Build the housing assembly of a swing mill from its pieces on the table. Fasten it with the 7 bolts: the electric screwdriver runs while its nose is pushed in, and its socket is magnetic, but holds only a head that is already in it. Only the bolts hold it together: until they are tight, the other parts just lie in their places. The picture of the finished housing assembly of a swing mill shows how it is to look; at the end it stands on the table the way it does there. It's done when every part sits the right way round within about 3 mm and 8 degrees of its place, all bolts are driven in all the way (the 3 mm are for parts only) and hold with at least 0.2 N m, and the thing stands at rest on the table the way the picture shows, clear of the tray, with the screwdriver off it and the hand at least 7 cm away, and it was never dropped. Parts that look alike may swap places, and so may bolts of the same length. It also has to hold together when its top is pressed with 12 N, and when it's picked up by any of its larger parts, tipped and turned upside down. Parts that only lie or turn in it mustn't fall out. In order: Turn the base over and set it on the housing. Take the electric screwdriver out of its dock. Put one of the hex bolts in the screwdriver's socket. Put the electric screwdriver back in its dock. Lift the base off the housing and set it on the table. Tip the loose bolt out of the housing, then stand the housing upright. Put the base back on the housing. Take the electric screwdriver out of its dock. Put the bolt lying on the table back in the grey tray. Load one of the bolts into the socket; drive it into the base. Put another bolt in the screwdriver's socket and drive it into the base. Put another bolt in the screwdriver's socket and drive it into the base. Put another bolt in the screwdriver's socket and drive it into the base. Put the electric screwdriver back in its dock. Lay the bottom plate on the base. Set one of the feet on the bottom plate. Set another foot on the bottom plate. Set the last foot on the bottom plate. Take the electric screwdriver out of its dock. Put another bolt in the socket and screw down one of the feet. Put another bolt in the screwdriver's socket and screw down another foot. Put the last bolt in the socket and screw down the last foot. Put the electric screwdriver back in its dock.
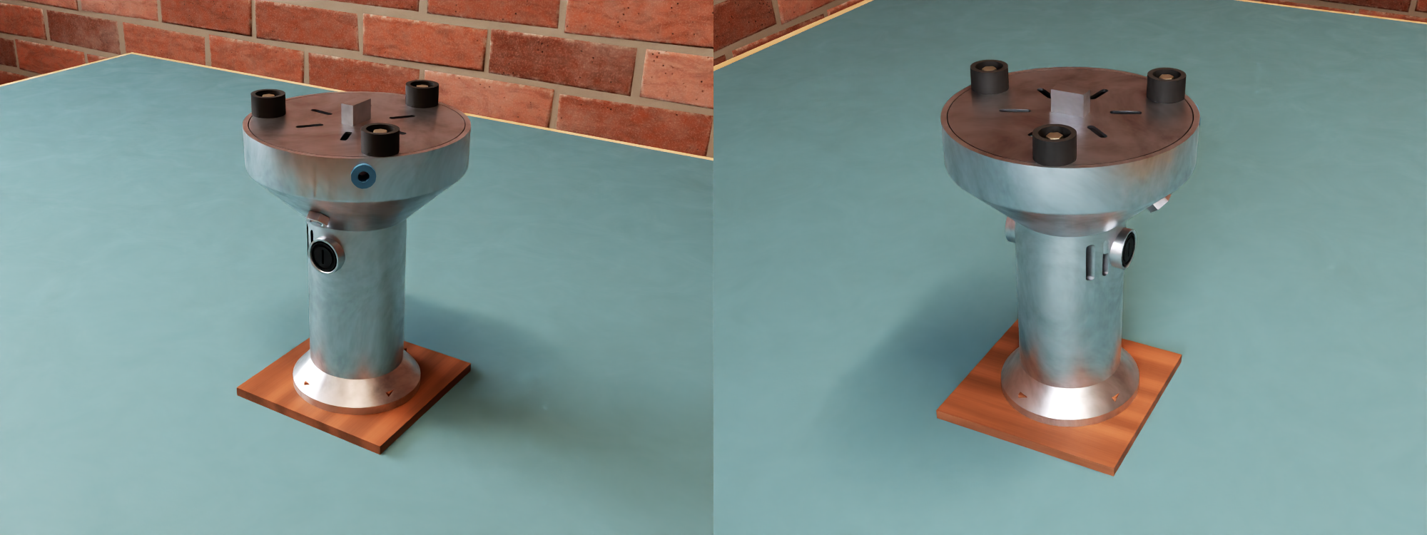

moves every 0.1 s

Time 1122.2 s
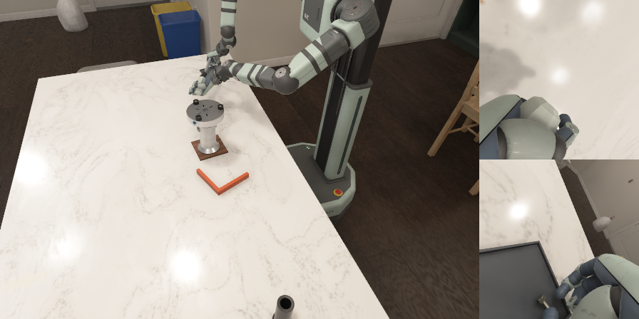C545 R466714630501600506423497564006t515526591i515553592m505536563r492534555e493600619 L444689545400493501507401488000t531447586i517469565m505473562r493477559e539649492

R502498500
hold
R501497499
hold
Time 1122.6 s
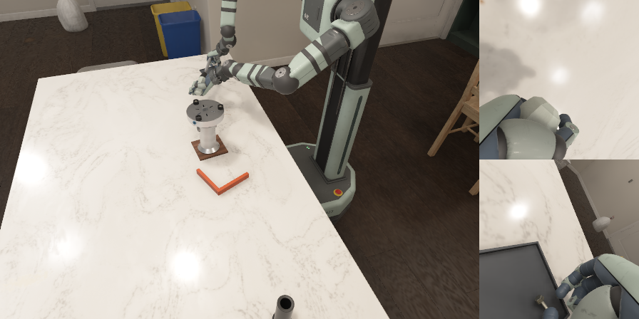C545 R466713630501600506423497564006t515526591i515553592m505536563r492534555e493600619 L444689545400493501507401488000t531447586i517469565m505473562r493477559e539649492

Lt496490495
R502499500
R502498500
R501497500
hold
Lt497489493
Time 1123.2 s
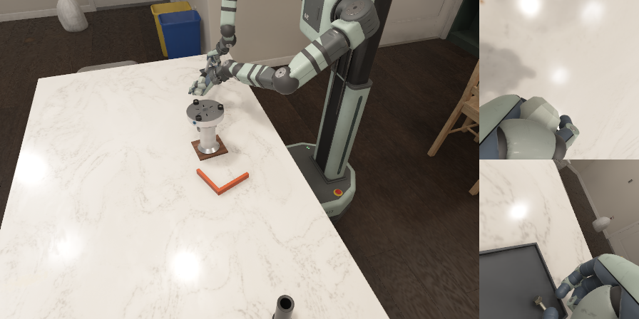C545 R467712630501600506423497564006t515526591i515553592m505536563r492534555e493599619 L444689545400493501507401488000t531448587i517469565m504473562r493477559e539649492

R502498499
R502497499
hold
R501498500
R501498500
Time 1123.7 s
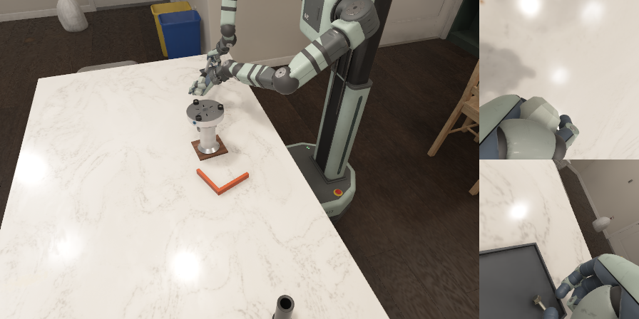C545 R467712630501600506423497564006t515526591i515553592m505536563r492534555e493599619 L444689545400493501507401488000t531448587i517469565m504473562r493477559e539649492

R501497500 Lt498489494i499494477
hold
hold
R501498499
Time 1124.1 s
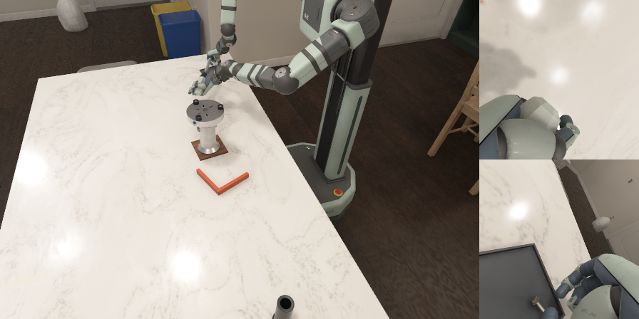C545 R467711630501600506423497564006t515526591i515553592m505536563r492534555e493598619 L444689545400493501507401488000t531448588i516469565m504473562r493477559e539649492

R501497499
Li500494477
R501498500
R501498500
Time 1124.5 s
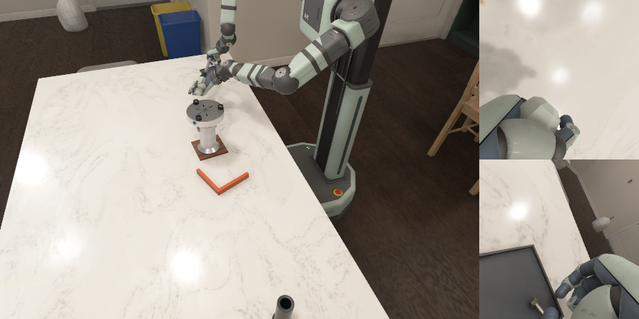C545 R466711630501600506423497564006t515526591i515553592m505536563r492534555e493598619 L444689545400493501507401488000t531448588i516469565m504473562r493477559e539649492

Lt497488492
R502498499
R502497499 Li501495477
hold
R501498500
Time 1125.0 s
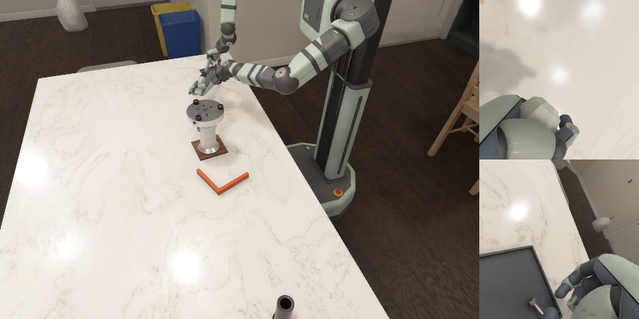C545 R467710630501600506423497564006t515526591i515553592m505536563r492534555e493597619 L444689545400493501507401488000t531448587i517469565m505473562r493477559e539649492

R501498500 Lr498489482
R501498500
R501497500 Lm501488483
Lr499489482
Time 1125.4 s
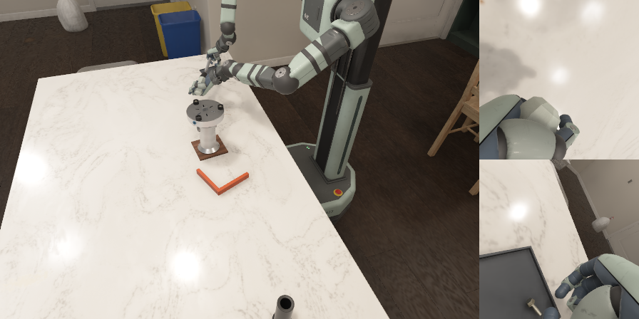C545 R466709630501600506423497564006t515526591i515553592m505536563r492534555e493597620 L444689545400493501507401488000t531448587i517469565m505473562r492477559e539649492

R502498499t500501500i501496500
R502498499t500503500 Li500494477
hold
R501497500t500500499i500498499
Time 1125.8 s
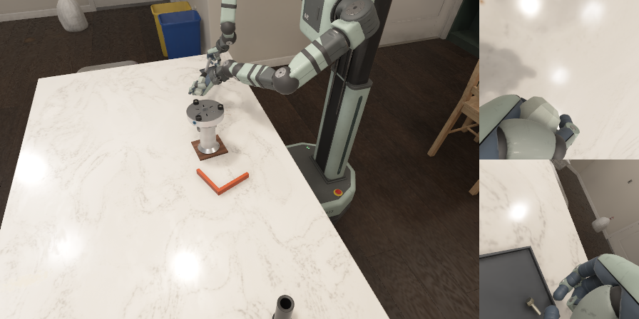C545 R467709630501600506423497564002t515528591i516549592m505536563r492534555e493596620 L444689545400493501507401488000t531448587i517469565m505473562r492477559e539649492

Rt500502498i500496498m500500498r500500499
Rt501505497i501494496m500500497r500500497
R501498499
Rt500500501i500503501m500500501r500500501
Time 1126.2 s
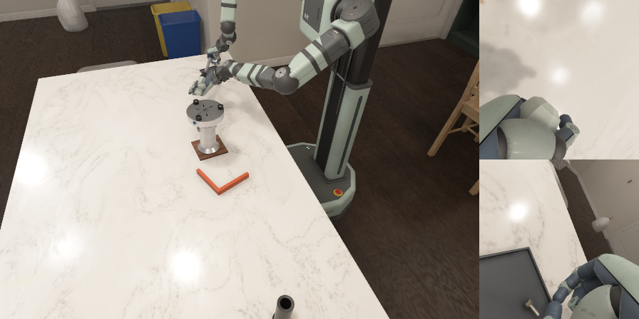C545 R467709630501600506423497564000t515532588i516545589m505536560r492534553e493596620 L444689545400493501507401488000t531448587i517469565m505473562r492477559e539649492

R501497499t499499502i499501503 Lt497489493r500489482
Rt499501503i499499503 Lm500489483
Rt499503501
R502498500t500504501i501496500 Li499494477
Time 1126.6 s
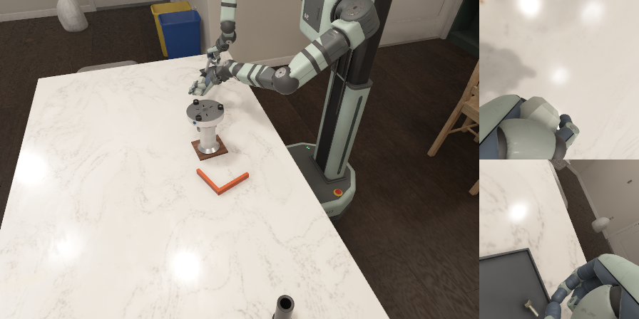C545 R466708630501600506423497564000t514532591i516545592m505536562r492534555e493595620 L444689545400493501507401488000t531448587i517469565m505473562r493477559e539649492

Rt500503500i500499500
R501497500t501502498i501497498
Rt501505497i501494497m500500498r500500497 Lr499489482
Rt501506496i501493496m500500497
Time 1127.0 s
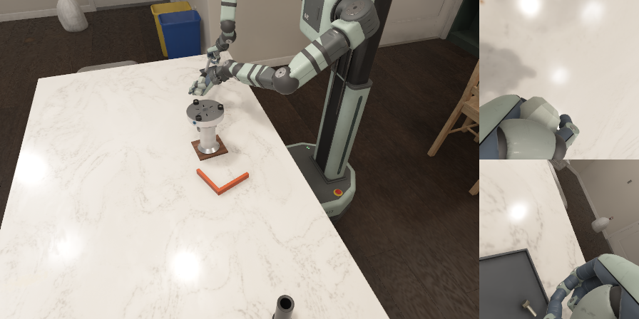C545 R467708630501600506423497564000t515534590i516543592m505536561r492534554e493595620 L444689545400493501507401488000t531448587i516469565m505473562r493477559e539649492

Li500494477
Rt501506497m500500497r500500498
Rm500500497r500500498
Rr500500498e500497473
R502498499t502509495i502491494m500500497r500500498
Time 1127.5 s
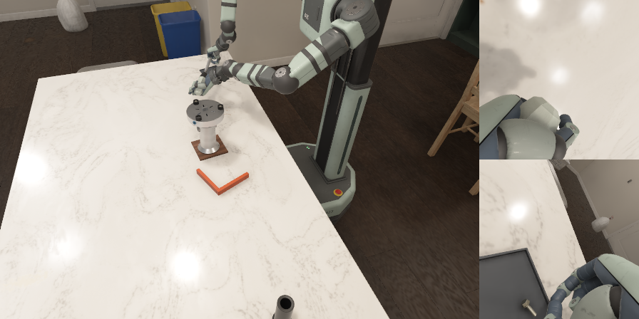C545 R467708631501600506423497564000t514534590i516543592m506536557r492534551e493594615 L444689545400493501507401489000t531448587i516469565m505473562r493477559e539649492

R501494498t502511493i503489492r500500498
R501492500t502512493m500500498r500500498 Li501494477m500489483
R501491501m500501498r500501498
R502492500
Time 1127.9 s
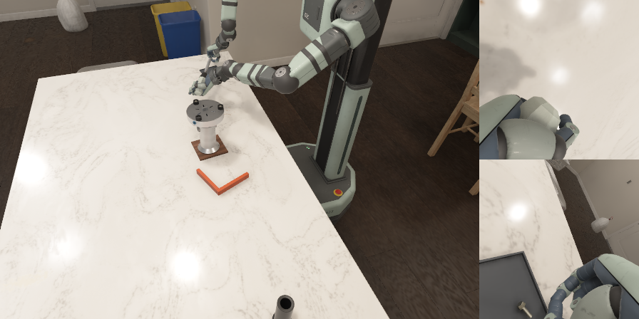C545 R467705630501600506423497564000t514535590i516542591m506536554r492534549e494591614 L444689545400493501507401488000t531448587i517469565m505473562r493477559e539649492

Rr500501499
Rm500501499r500501499
hold
hold
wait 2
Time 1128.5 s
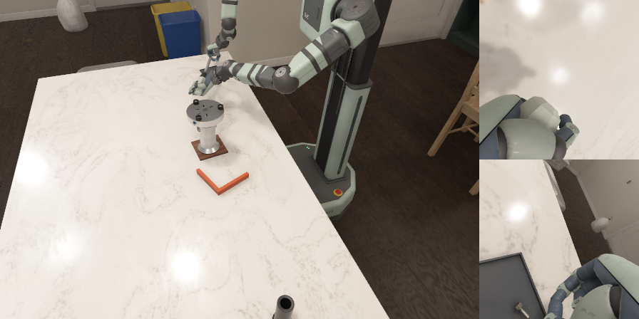C545 R467704630501600506423497564000t514535590i516542591m506538553r492536547e494590614 L444689545400493501507401488000t531448587i517469565m505473562r493477559e539649492

Li500494477
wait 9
Rt502511494i502490493 Lr498489482
R502500500t501506496i501495496m500500502r500499502
R502503501t501498499i500503499m500499506r500498505
R503509502t500493501i499509501r500498506 Lr499489482
R503512502t500492501i499508501m500499507r500498506 Li499494477
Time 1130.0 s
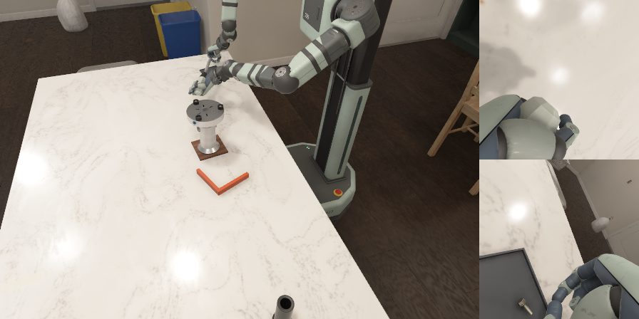C545 R467707631501600506423497564000t515532590i516547591m506537558r492534552e494592614 L444689545400493501507401488000t531448587i517469565m505473562r492477559e539649492

R503512501t500494501r500500504
R502508500m500500504
hold
hold
R502499500 Li500494477
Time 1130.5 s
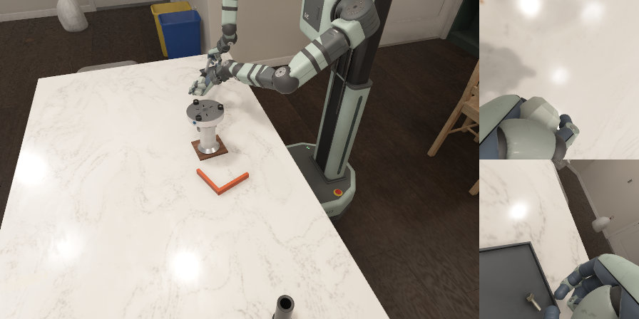C545 R468710631501600506423497564004t515527590i515551592m506537562r492534555e493596613 L444689545400493501507401488000t531448587i516469565m505473562r492477559e539649492

Lr500489482
hold
hold
R501499499
Li501495477
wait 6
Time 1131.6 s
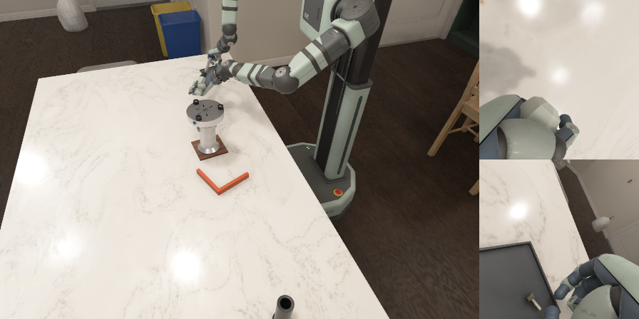C545 R468710631501600506423497564004t515527590i515551592m506537563r492534555e493596613 L444689545400493501507401488000t531448587i517469565m505473562r493477559e539649492

R501501499500498500500
R500504499500495500500 Li500494477
R499507498500493501500 Lr499489482
R499508498500494501500
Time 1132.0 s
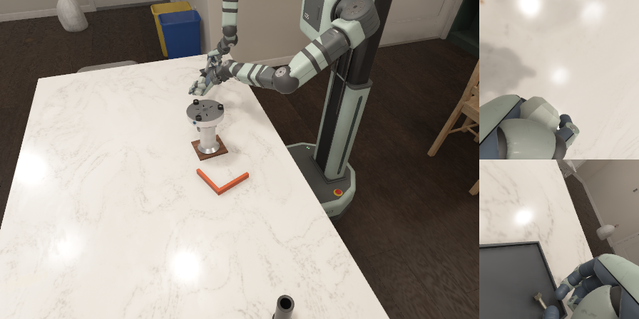C545 R467713630500600506418496558004t515527590i515551592m506537563r492534555e493598613 L444689545400493501507401488000t531448587i517469565m505473562r493477559e539649492

R499507498500496500500
R500506499
R500504499
R501502499
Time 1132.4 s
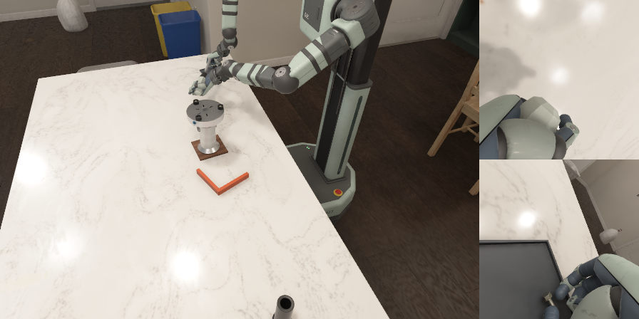C545 R466716630500600506417497556004t515527590i515551592m506537563r492534555e492601613 L444689545400493501507401488000t531448587i517469565m505473562r493477559e539649492

hold
hold
hold
Li499494477
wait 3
R501500500
Ri500501500 Li500494477
hold
Rt500501500i499500500
R501500499t500504499i500497499m500500499
Rt501506498i501495498m500500497r500500498
Rt501507498i501494498
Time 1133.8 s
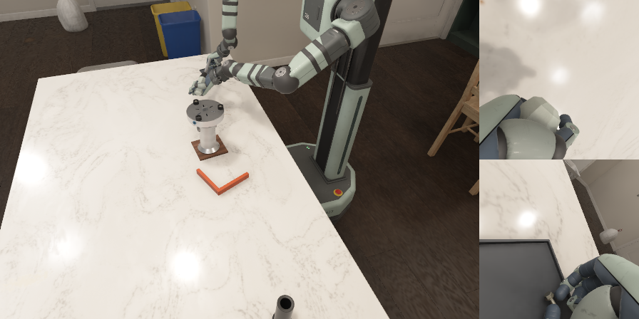C545 R466716630500600506417497556000t515530589i515549590m506537562r492534555e492601613 L444689545400493501507401488000t531448587i516469565m505473562r493477559e539649492

R501500500m500500497r500500497 Li501494477
Rm500500497
R502500500t500501500i500499500r500500498 Lr498489481
Rt499500500m500500497r500500498
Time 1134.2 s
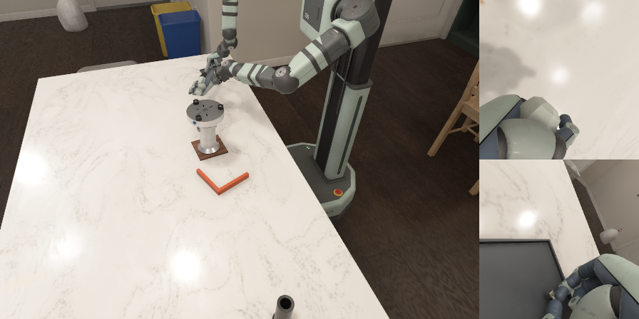C545 R466716630500600506417497556000t516534589i516546590m506537558r492534552e492602613 L444689545400493501507401488000t531448587i517469565m505473562r493477559e539649492

Rt499499501i500500501r500500498
Rr500501498
Ri500501501m500500501r500501500 Lr499489482
Rt500499501
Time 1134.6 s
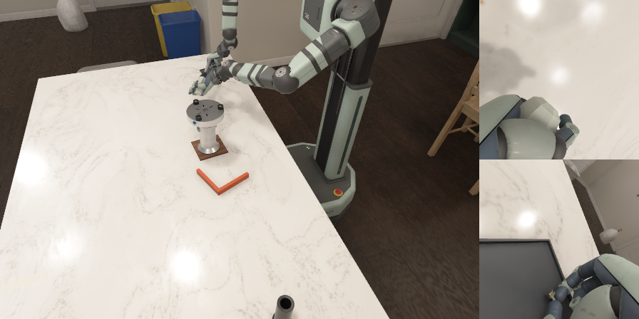C545 R466716630500600506417496556000t515533589i516546590m506537556r492535550e492602613 L445689545400493501507401488000t531448587i517469565m505473562r492477559e539649492

R501501500t500501500i500499500m500500502r500500502
Rt500502500i500498500r500500501 Li500494477
Rm499500500
R501500500r500500499 Lr500489482
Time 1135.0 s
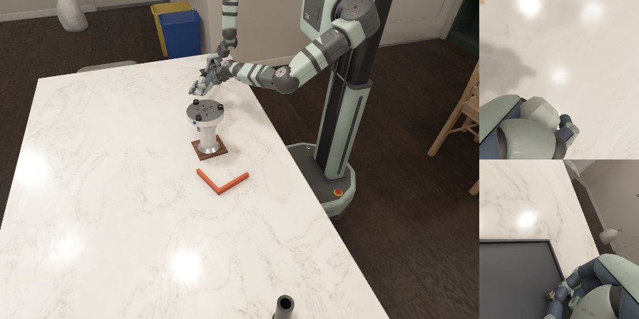C545 R466716630500600506417496556000t515533589i516546590m505537558r492535551e492602613 L445689545400493501507401488000t531448587i517469565m505473562r492477559e539649492

Rt500503499i500498500m500500499
Ri501497499m500500498r500500498
Rt501504498
Rt501505498i501496499m500500498r500501498
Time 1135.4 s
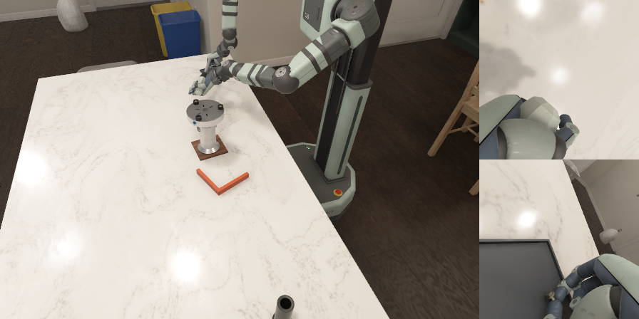C545 R466716630500600506417496556000t515534589i516546590m505537556r492535550e492601613 L445689545400493501507401488000t531448587i517469565m505473562r493477559e539649492

Ri500496498m500500498r500501498
hold
R502500499t501506497i501494497m500501498
R502497500t501507497m500501499
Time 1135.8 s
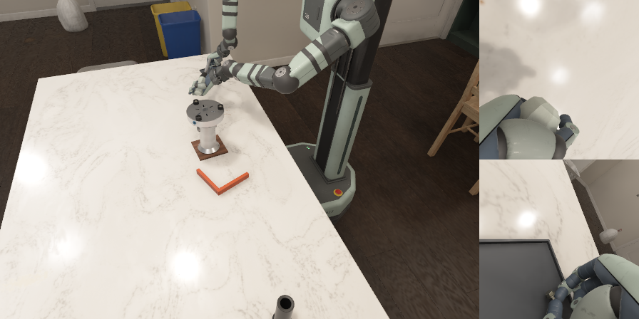C545 R466716630500600506417497556000t515534589i516546590m505537554r492536548e492601613 L444689545400493501507401488000t531448587i517469565m505473562r493477559e539649492

R502494500t501508496i501493496 Lr499489482
R502491499
R502491499t501504498i501495498m500500501
R501494499i501495498m500499502r500500501
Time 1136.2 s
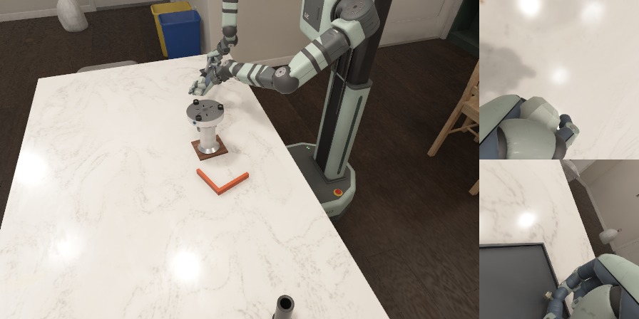C545 R467713630500600506417497556000t515535589i516545591m505538554r492536548e493599613 L444689545400493501507401488000t531448587i517469565m505473562r493477559e539649492

Rt501505498
Rt501506497i501494497
Rt501507496i501493496
Rt501508496 Li499494477
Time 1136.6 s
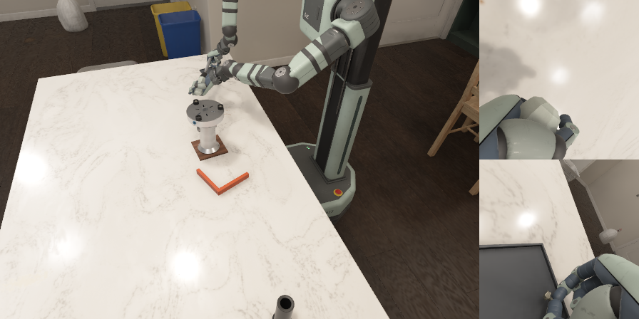C545 R466713630500600506417497556000t515535590i516545591m505537555r492536549e493598613 L444689545400493501507401488000t531448587i517469565m505473562r493477559e539649492

Ri501492495
Rt502509495i502491495m500501499
Rt502510494i502491494r500500499
Ri502490494
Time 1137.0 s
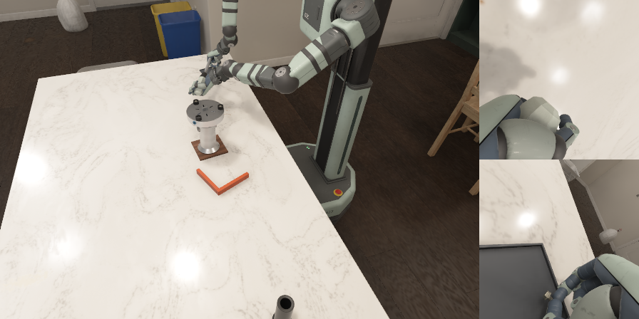C545 R467713630500600506417497556000t515535590i516545591m505537554r492536549e493598613 L444689545400493501507401488000t531448587i516469565m505473562r493477559e539649492

Rt502511493m500500499 Li500494477
Ri502489493
R501497499m500500499r500500499
R502489500
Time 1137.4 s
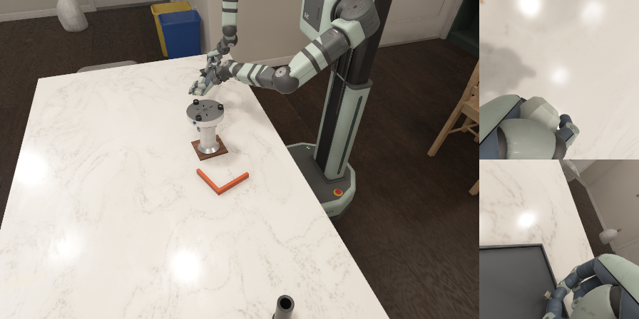C545 R466713630500600506417497556000t515535590i516545591m505537554r492536548e493598613 L444689545400493501507401488000t531448587i516469565m505473562r493477559e539649492

R502481498500498500500
R503473489500493500500 Li501495477
R505467480500488500500
R506463472500484500500
